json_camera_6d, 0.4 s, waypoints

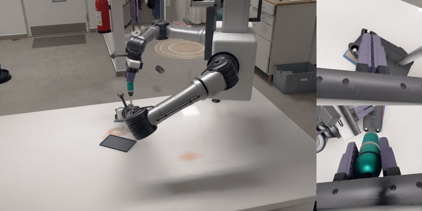R -143 -139 1804, -24 88 40, -20 -45 87, 32. L -190 29 1874, -41 -8 91, 89 -22 39, 1. Base. Camera 948, -2 -89 -46
{"right": {"position": [-0.143, -0.139, 1.804], "rotation": [-0.949, -0.133, -0.285, -0.199, -0.448, 0.872], "gripper": 0.032}, "left": {"position": [-0.190, 0.029, 1.874], "rotation": [-0.169, -0.972, -0.163, 0.895, -0.220, 0.388], "gripper": 0.001}, "base": [0.000, 0.000, 0.000]}

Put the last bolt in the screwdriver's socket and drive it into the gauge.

{"right": {"position": [-0.142, -0.139, 1.805], "rotation": [-0.949, -0.133, -0.285, -0.199, -0.448, 0.872], "gripper": 0.000}, "left": {"position": [-0.189, 0.033, 1.875], "rotation": [-0.174, -0.972, -0.156, 0.895, -0.222, 0.388], "gripper": 0.006}, "base": [0.000, 0.000, 0.000]}
